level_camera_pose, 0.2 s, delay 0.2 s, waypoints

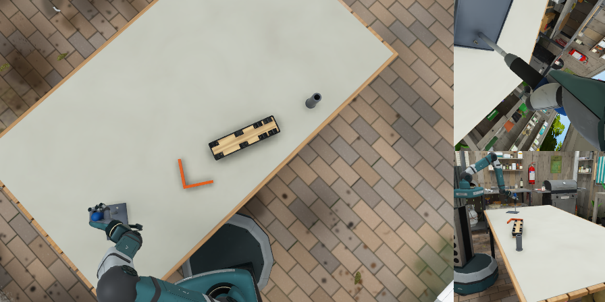R -490 1209 -57, -34 27 90, -88 24 -41, 0, tips 36 63 103, 20 35 71, 5 36 69. Base. Camera 1386, 1 99 11, 100 -1 0
R378802236466527590412524459000t500500500i500500500m500500500 B500500500

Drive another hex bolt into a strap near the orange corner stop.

R382802237467527590412524460000t498503498i502511488m501509484
